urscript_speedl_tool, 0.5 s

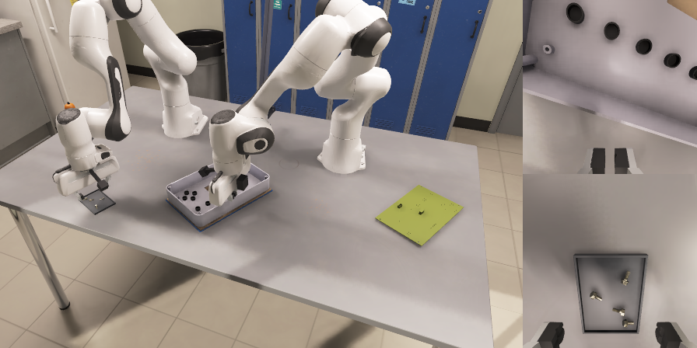R -569 824 1034, 0 100 0, -68 0 -73, 80. L -97 787 958, 4 100 3, 43 -4 90, 8. Camera 880, 0 59 81, 100 1 0

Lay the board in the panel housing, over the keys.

speedl(in_tool([0.000, 0.000, 0.000, 0.00, 0.00, 0.00]), a=5) # right
rq_move(1) # right
speedl(in_tool([-0.224, 0.058, -0.011, 0.02, 0.01, -0.44]), a=5) # left
rq_move(217) # left
